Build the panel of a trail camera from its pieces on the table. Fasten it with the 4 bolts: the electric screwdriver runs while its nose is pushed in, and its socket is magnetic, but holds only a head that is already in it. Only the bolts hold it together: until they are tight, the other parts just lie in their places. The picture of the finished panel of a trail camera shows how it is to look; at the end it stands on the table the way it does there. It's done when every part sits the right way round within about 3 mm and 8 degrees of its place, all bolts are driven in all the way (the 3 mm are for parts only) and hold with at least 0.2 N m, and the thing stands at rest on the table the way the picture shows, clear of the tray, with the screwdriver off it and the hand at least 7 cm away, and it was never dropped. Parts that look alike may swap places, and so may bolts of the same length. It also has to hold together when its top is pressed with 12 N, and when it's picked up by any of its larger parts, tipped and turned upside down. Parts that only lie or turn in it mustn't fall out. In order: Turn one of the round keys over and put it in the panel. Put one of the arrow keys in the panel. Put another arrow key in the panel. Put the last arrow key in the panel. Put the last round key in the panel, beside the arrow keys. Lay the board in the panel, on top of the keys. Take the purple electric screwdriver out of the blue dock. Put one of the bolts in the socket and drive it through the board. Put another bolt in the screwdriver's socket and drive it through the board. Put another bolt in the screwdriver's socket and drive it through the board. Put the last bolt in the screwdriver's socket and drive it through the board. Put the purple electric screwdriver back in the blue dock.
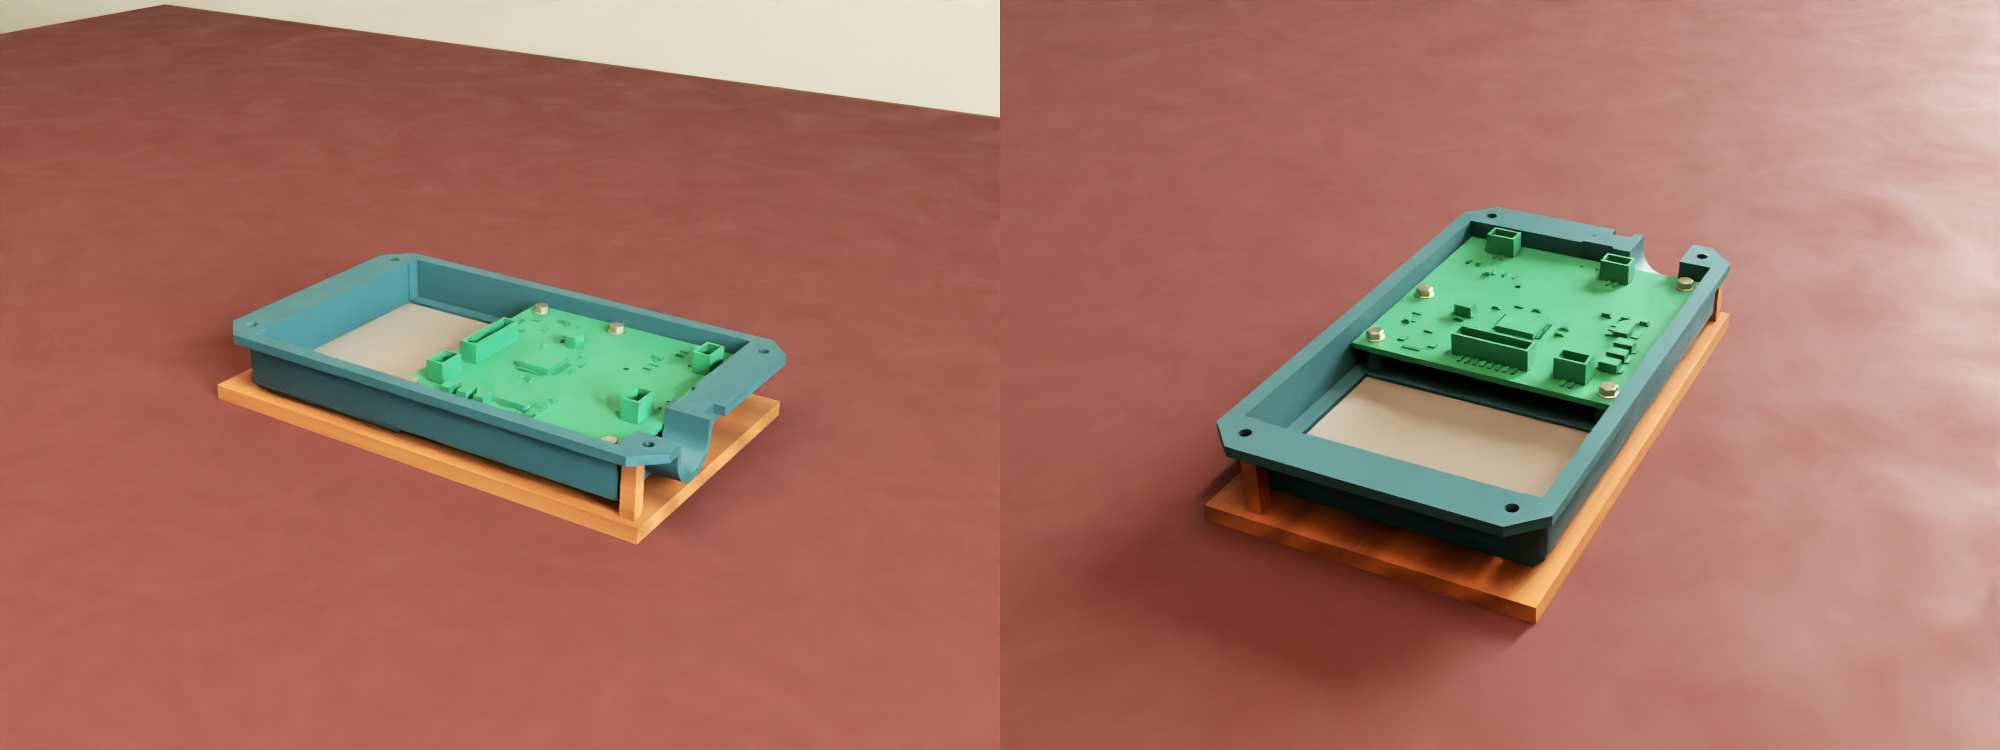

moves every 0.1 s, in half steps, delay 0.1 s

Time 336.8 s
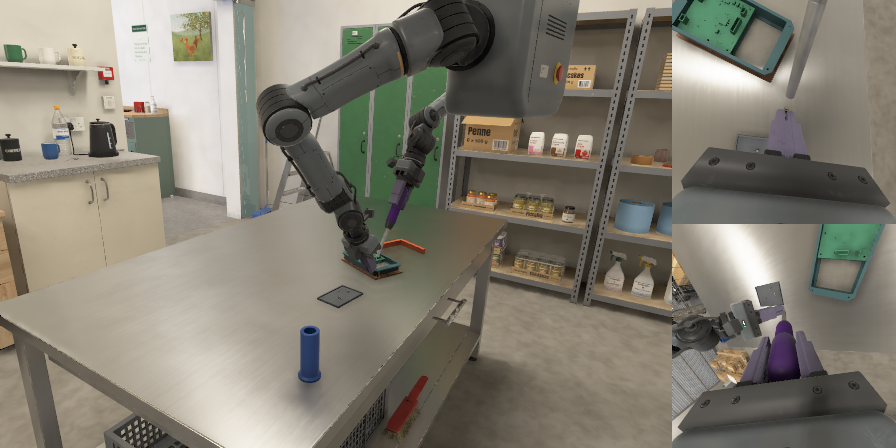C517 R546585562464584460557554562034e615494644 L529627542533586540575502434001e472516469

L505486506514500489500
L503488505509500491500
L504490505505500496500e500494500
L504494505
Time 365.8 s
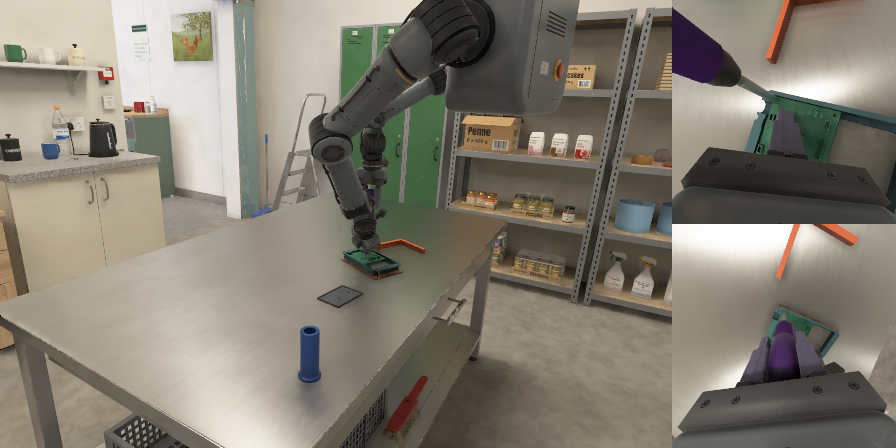C517 R531599608501600500591500458034e588491635 L530636601510575566558549435000e495530507

R500496500 L502504499
R500490500
R500480500
R501460502
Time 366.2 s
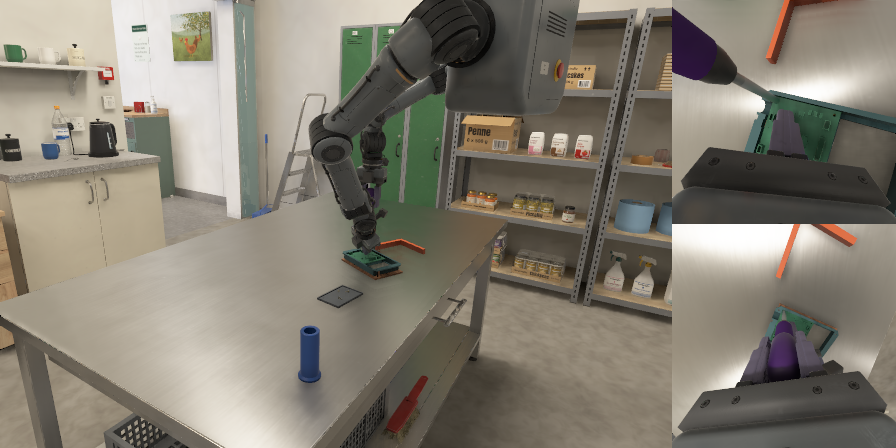C517 R531598608500600500591500458034e588490635 L530636601510575566558549435000e495530507

R501450502 L502502499
R501448502 L502500499
R501450502e503466507 L502498499
R501462502 L502494499
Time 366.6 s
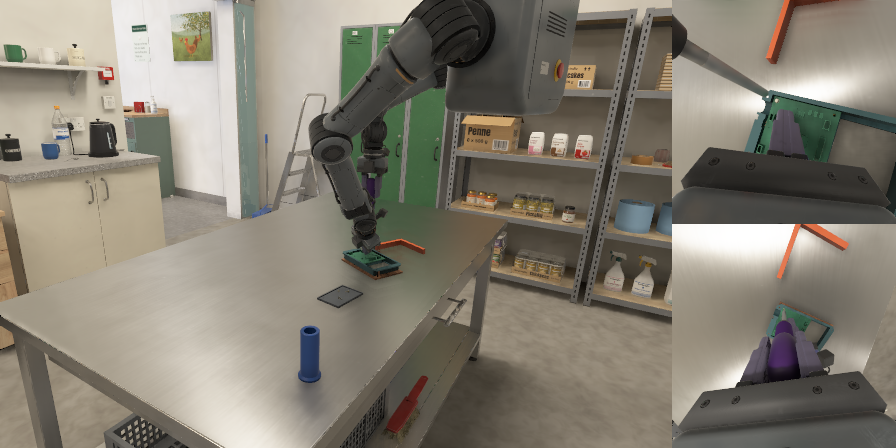C517 R531588609500600500591500458034e590485637 L530636601510575566558549435000e495530507

R503476501 L498484496
R500488500 L496470491
L493460486
L496454482
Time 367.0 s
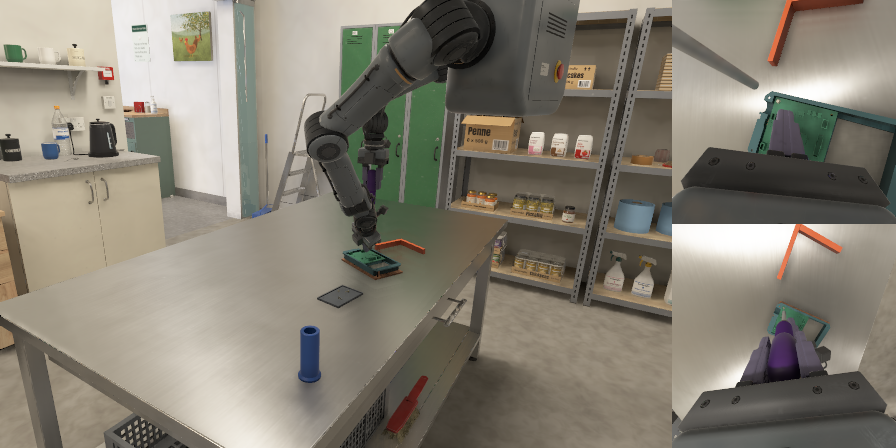C517 R531582609500600500591500458034e591481638 L530632600510575566558549435000e491528506

L496456482
L496468487
L497480493
hold
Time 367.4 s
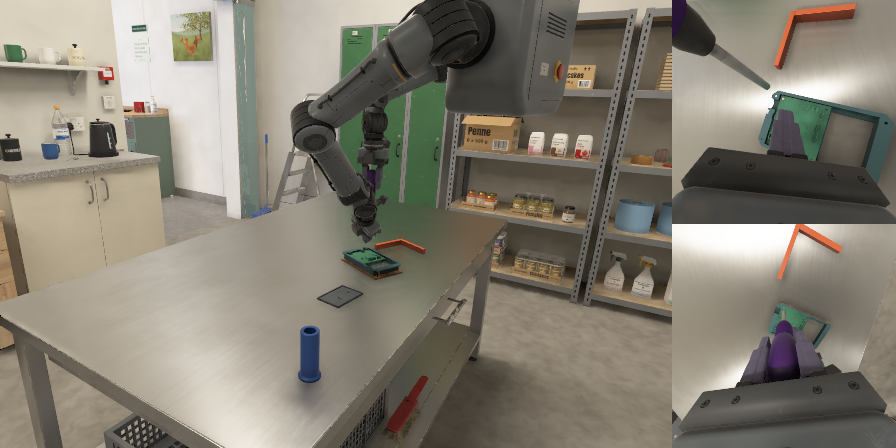C517 R531582609500600500591500458034e591481638 L529623596510575566558549435000e484523502

L500498500
hold
hold
hold
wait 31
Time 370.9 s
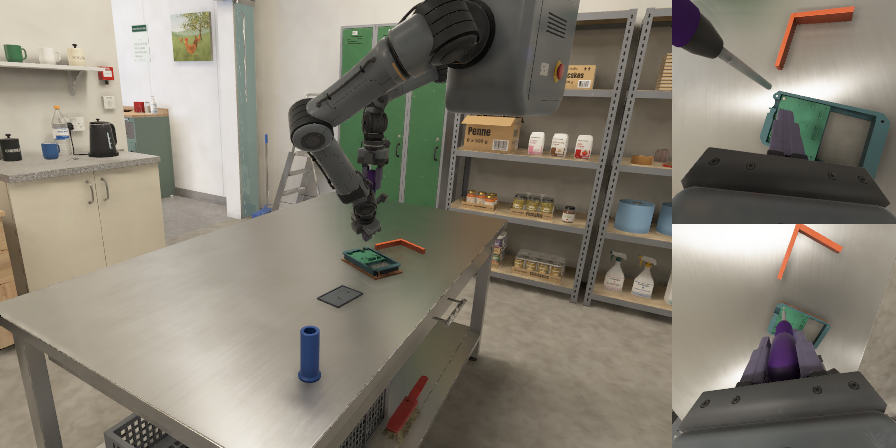C517 R531582609500600500591500458034e591481638 L529622596510575566558549435000e484522501

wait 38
L499500498501500502514
L497500493498500505509
L494502483495502507500
L488506470491506513500
L482510458485508520500
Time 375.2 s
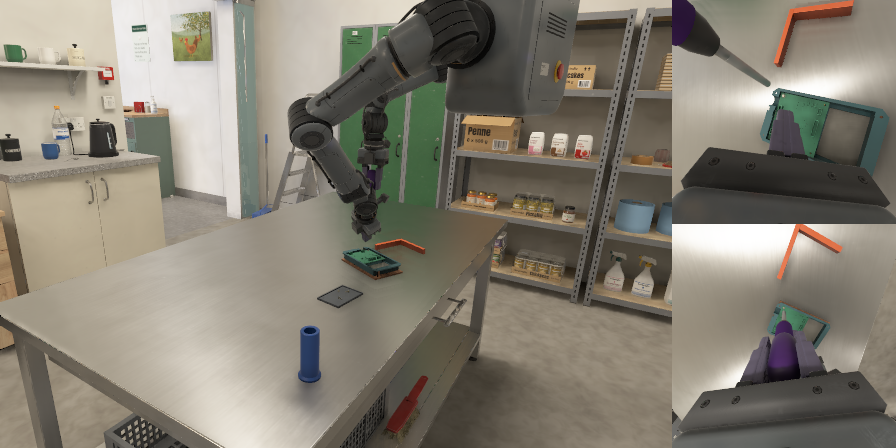C517 R531582609500600500591500458034e591481638 L528622594508576564556550434000e483521501

L479508448483510524500
L477508444480510527500
L476510441478512528500
L477510440477512527500
